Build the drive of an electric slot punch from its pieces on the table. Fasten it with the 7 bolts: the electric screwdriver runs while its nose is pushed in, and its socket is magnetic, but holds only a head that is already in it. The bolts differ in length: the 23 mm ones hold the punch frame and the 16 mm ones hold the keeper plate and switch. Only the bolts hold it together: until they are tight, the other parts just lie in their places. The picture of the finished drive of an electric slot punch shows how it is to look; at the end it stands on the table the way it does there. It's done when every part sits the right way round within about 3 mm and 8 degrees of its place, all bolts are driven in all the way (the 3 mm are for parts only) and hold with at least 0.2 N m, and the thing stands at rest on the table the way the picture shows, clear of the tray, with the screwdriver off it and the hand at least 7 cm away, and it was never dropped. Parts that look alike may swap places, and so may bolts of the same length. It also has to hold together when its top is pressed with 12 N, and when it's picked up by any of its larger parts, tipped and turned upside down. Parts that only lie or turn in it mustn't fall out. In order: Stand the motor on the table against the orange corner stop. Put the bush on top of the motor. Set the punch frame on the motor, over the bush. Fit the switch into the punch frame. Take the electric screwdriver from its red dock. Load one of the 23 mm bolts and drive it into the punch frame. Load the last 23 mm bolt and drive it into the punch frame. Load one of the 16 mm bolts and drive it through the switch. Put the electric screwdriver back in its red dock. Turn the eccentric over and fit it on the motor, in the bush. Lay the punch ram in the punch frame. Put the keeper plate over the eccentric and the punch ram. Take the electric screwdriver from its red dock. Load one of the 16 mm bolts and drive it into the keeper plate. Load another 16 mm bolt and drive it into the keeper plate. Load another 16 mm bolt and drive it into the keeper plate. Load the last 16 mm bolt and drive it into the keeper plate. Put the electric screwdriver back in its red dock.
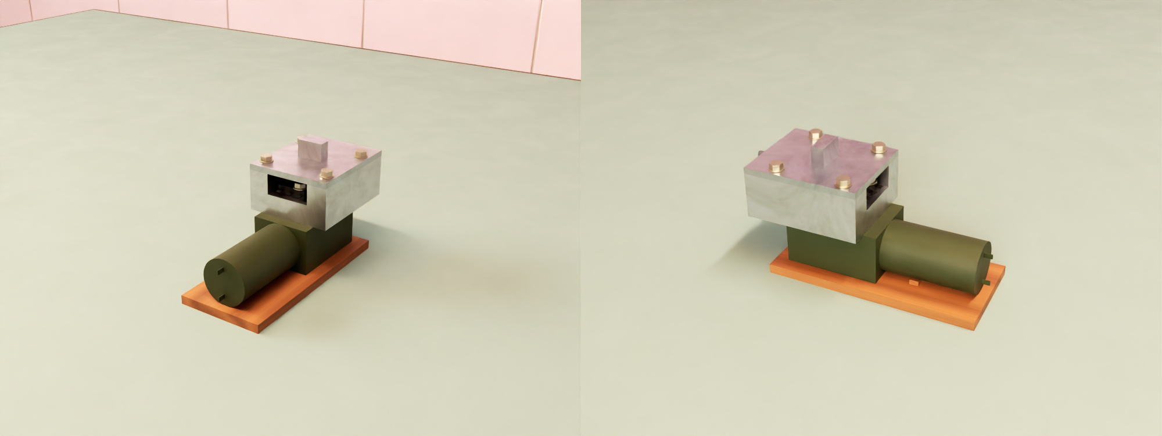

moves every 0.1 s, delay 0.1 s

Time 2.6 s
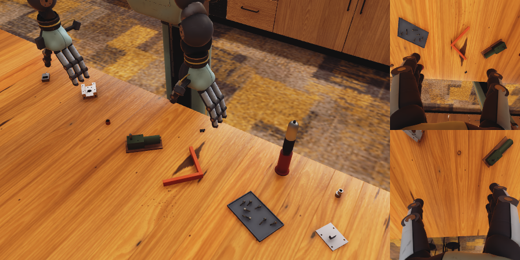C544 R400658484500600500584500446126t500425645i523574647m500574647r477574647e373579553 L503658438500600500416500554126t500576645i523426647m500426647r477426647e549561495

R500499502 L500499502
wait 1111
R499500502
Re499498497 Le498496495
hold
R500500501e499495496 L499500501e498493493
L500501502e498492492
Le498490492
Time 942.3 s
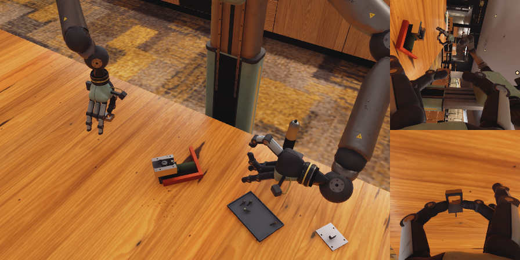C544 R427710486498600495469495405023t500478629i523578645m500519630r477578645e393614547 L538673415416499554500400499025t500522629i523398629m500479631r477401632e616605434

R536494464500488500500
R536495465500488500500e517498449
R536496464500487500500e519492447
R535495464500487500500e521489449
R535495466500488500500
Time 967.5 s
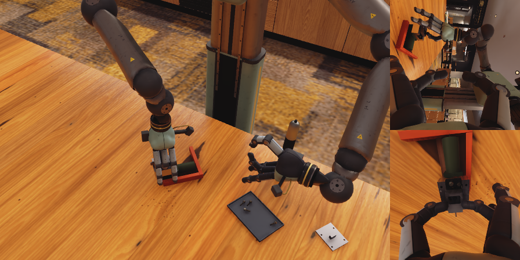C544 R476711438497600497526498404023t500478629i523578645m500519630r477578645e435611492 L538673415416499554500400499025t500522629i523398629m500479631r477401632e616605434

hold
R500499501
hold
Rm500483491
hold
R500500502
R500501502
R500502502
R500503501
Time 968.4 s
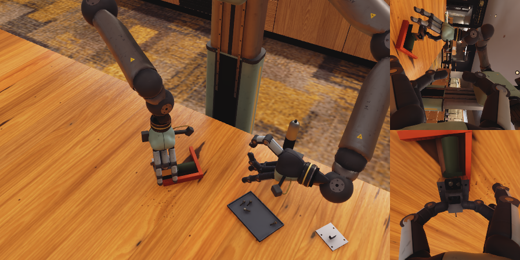C544 R476712437497600497526498404023t500478629i523578645m500519630r477578645e435611492 L538673415416499554500400499025t500522629i523398629m500479631r477401632e616605434

hold
R500499501
R499499502
Rm500484491
hold
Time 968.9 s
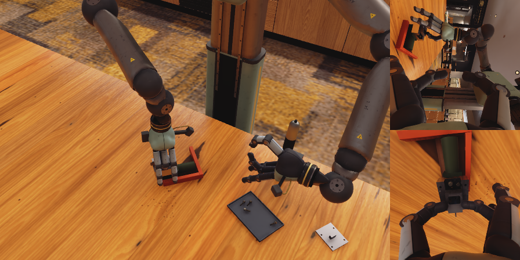C544 R476712437497600497526498404023t500478629i523578645m500519630r477578645e435612492 L538674415416499554500400499025t500522629i523398629m500479631r477401632e616605434

hold
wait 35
Rt500511495
hold
hold
Rm500483491
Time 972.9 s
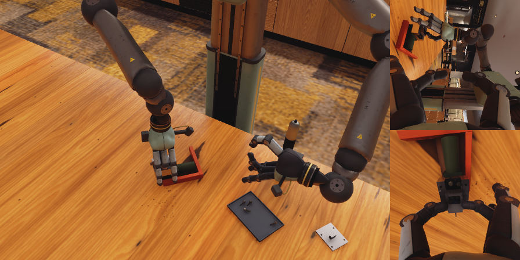C544 R476712437497600497526498404023t500478629i523578645m500519630r477578645e435612492 L538673415416499554500400499025t500522629i523398629m500479631r477401632e616605434

Rt500511494
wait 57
R500498501499499500500
hold
R500499501
R499500501
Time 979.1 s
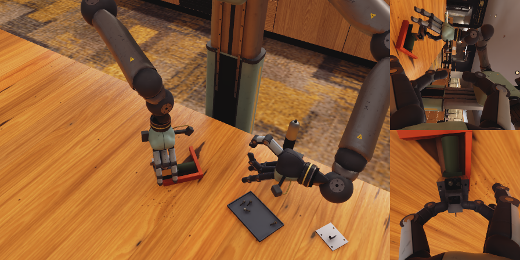C544 R476711437497600497527498404023t500478629i523578645m500519630r477578645e434611492 L538673415416499554500400499025t500522629i523398629m500479631r477401632e616605434

hold
R500499501
hold
R501499502
hold
R499499503
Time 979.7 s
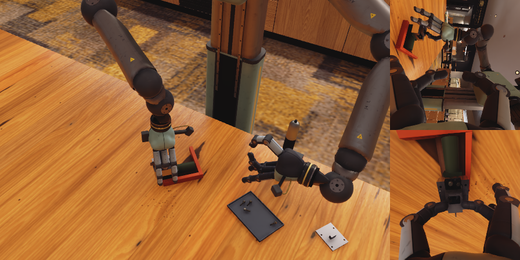C544 R476712437497600496527498404023t500478629i523578645m500519630r477578645e435612492 L538673415416499554500400499025t500522629i523398629m500479631r477401632e616605434

R498499503
R498499502
R499500501
hold
R500499501
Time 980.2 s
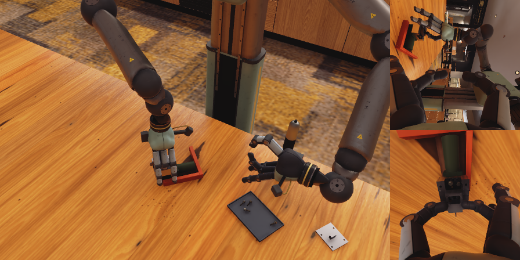C544 R476712437497600497527498404023t500478629i523578645m500519630r477578645e434612492 L538673415416499554500400499025t500522629i523398629m500479631r477401632e616605434

R501499501
hold
R501498502
R500498502
hold
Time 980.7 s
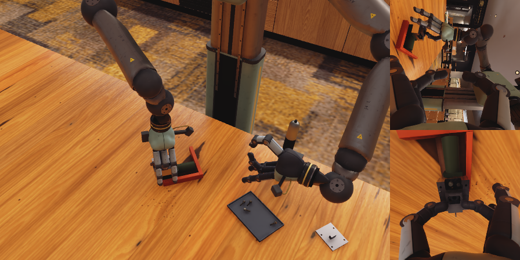C544 R476712438497600497527498404023t500478629i523578645m500519630r477578645e434612492 L538673415416499554500400499025t500522629i523398629m500479631r477401632e616605434

R499499502
R499499501
hold
hold
R500499500
R500499501
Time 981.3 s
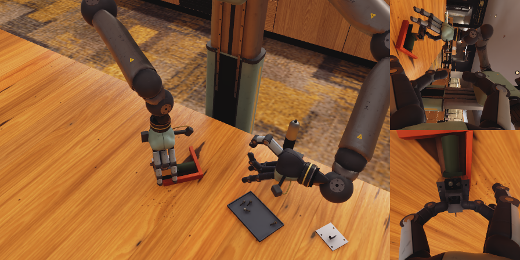C544 R476712437497600497527498404023t500478629i523578645m500519630r477578645e435612492 L538673415416499554500400499025t500522629i523398629m500479631r477401632e616605434

hold
R500499502
hold
hold
hold
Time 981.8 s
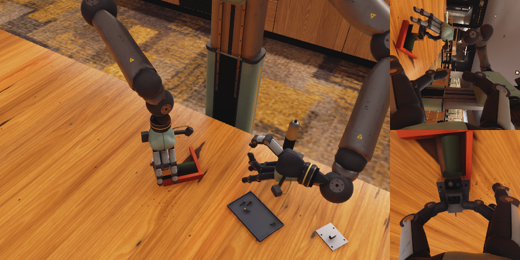C544 R476712438497600497527498404023t500478629i523578645m500519630r477578645e434612492 L538673415416499554500400499025t500522629i523398629m500479631r477401632e616605434

R499500502
R499501501
R499501501
R500501501
R500501501
R501501501
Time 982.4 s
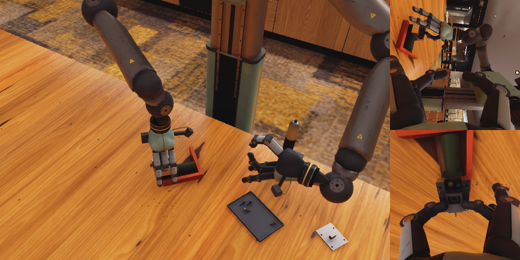C544 R476713437497600497527498404023t500478629i523578645m500519630r477578645e435612492 L538673415416499554500400499025t500522629i523398629m500479631r477401632e616605434

R501501501
R500501501
R500501501
R500501501
hold
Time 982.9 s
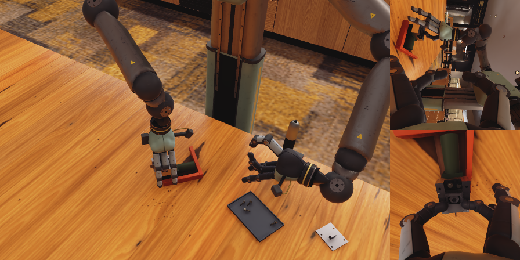C544 R476714437497600497527498404023t500478629i523578645m500519630r477578645e435613492 L538673415416499554500400499025t500522629i523398629m500479631r477401632e616605434

hold
hold
hold
hold
hold
Rm500483490
hold
hold
hold
hold
hold
hold
hold
hold
hold
hold
hold
Rt500511495
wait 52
Rt500510495
hold
hold
hold
hold
hold
hold
hold
Rm500483489
hold
hold
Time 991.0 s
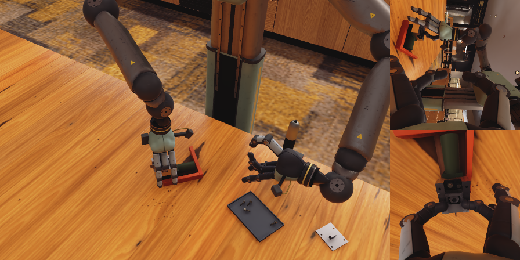C544 R476714437497600497527498404023t500478629i523578645m500519630r477578645e436613492 L538673415416499554500400499025t500522629i523398629m500479631r477401632e616605434

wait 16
R500501502t500506498m500490495
Rt500501500m500499500
Rt500499500m500501500
hold
Rt500498500
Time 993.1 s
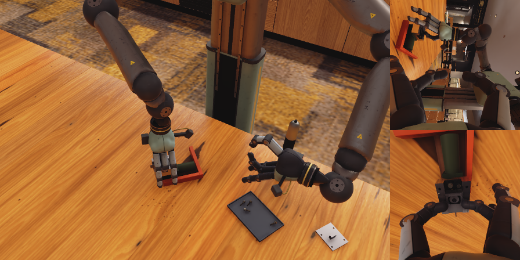C544 R476714437497600497527498404024t500478628i523578645m500520630r477578645e435613492 L538673415416499554500400499025t500522629i523398629m500479631r477401632e616605434

Rt500497501m500502500
Rt500493501m500505500
Rt500493501i500512494m500505500r500512494
Rt500492501i500516491r500516491
Ri500518488m500503500r500515491
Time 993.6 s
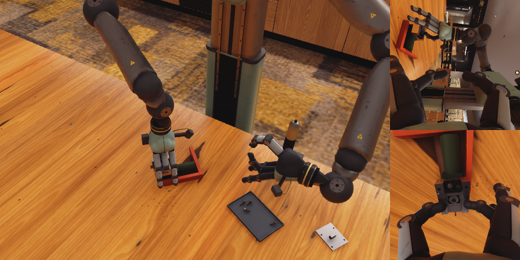C544 R476714437497600497527498404033t500473628i523587641m500524630r477586641e436613492 L538673415416499554500400499025t500522629i523398629m500479631r477401632e616605434

Ri500514490r500511492
Rt500496502i500510492r500511492
R499500502t500497502
R499498502t500498502i500502498r500506495
R499495502t500499502i500503497
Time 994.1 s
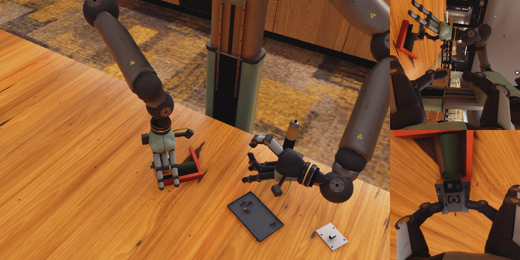C544 R476714437497600497527498404039t500470629i523600632m500526630r477601631e435613492 L538673415416499554500400499025t500522629i523398629m500479631r477401632e616605434

R499490502
R500488502t500503500
R499489501
R499492501t500503499
R500496501
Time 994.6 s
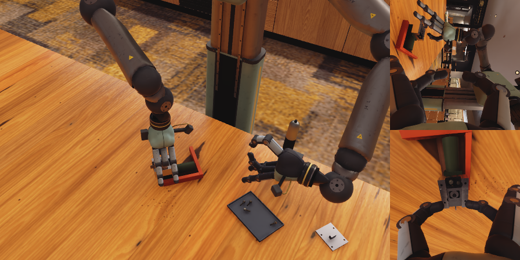C544 R476709437497600496527497404037t500471630i523600632m500526630r477602629e433611492 L538673415416499554500400499025t500522629i523398629m500479631r477401632e616605434

hold
hold
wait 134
L501499501500499499500
L502501500502498498500
L506503499504495496500
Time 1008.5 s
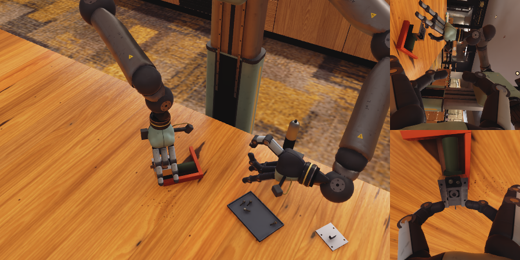C544 R476709437497600497527498404036t500472629i523600632m500526630r477602629e434611492 L539674414415500553499400498025t500522629i523398629m500479631r477401632e616605434

L510505498506491493500
L515508496509487490500
L519511494511484487500
L521513493512483486500
L522515491513481485500
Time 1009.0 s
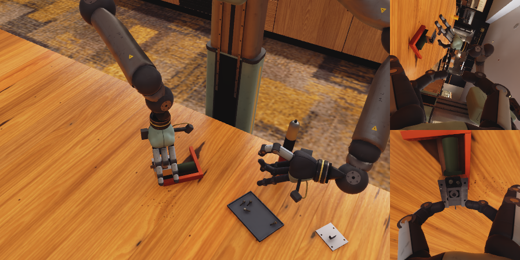C544 R476709437497600497527498404036t500472629i523600632m500526630r477602629e434611492 L547680410406510531482404477025t500522629i523398629m500479631r477401632e626602442

L522516490514481484500
L522514491514481484500
L522513491514481485500
L522514492513481485500
L521514492513481484500m500501500
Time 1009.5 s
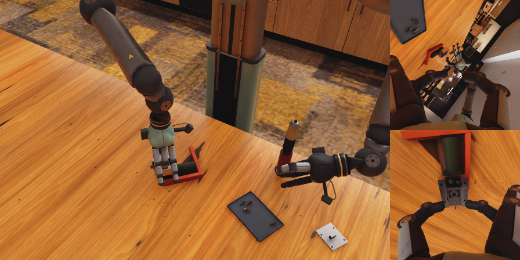C544 R476709437497600497527498404036t500472629i523600632m500526630r477602629e434611492 L559689404406534503470422445025t500522629i523398629m500479631r477401632e634594447

L521514492514480484500
L521514491514480484500
L520514490513481484500
L519513489513482484500t500499500
L519514490514481484500
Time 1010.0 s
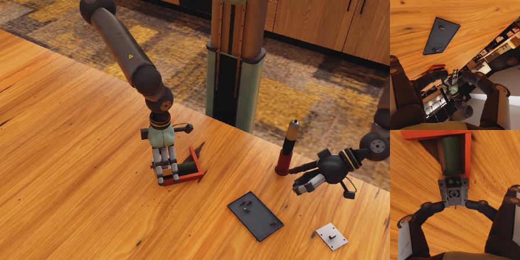C544 R476709437497600497527498404036t500472629i523600632m500526630r477602629e434611492 L571698398423562484477449417024t500522629i523398629m500480631r477401632e637584447

L520514491514481484500
L519514491513482485500
L519514490514481484500
L518515490514481484500
L519515490514481484500
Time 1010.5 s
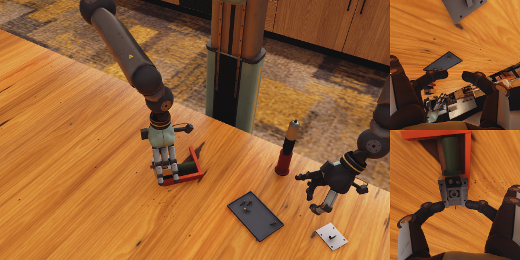C544 R476709437497600497527498404036t500472629i523600632m500526630r477602629e434611492 L583707392452585481499477403024t500522629i523398629m500480631r477401632e636582446

L520515489514481484500
L520515488514481483500
L519516488514481484500
L518516488513482485500
L516516490512484486500
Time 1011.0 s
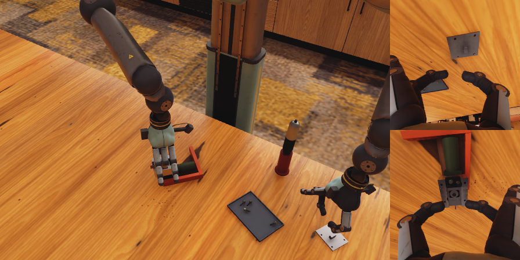C544 R476709437497600497527498404036t500472629i523600632m500526630r477602629e434611492 L595717385483598493531499405024t500522629i523398629m500480631r477401632e629595442

L512514492510487488500
L509513495508490491500
L505510498505494494500
L502507500502497497500
L501503501
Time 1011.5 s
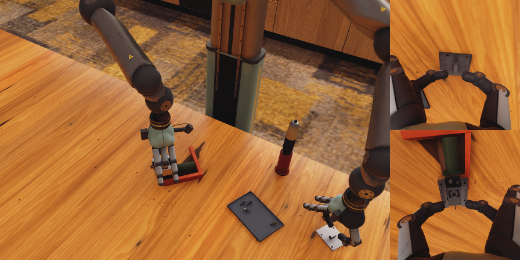C544 R476709437497600497527498404036t500472629i523600632m500526630r477602629e433611492 L599723382497600504546505411024t500522629i523398629m500480631r477401632e618606436

hold
hold
hold
hold
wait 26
L499501501
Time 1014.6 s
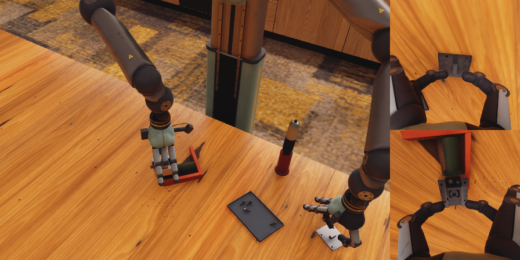C544 R476709437497600497527498404036t500472629i523600632m500526630r477602629e433611492 L600724382498600504546505411024t500522629i523398629m500480631r477401632e617606436

L499504501
L499507502500500499500
L500509502
L500508502
L499505502
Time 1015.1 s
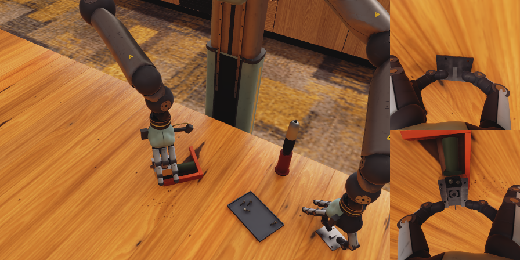C544 R476709437497600497527498404036t500472629i523600632m500526630r477602629e433611492 L599728382498600505546505411024t500522629i523398629m500480631r477401632e615609435

hold
L500499502
Lt500499500m500502500r500497497
Lt500495500m500505500
Lm500505500
Lm500505500
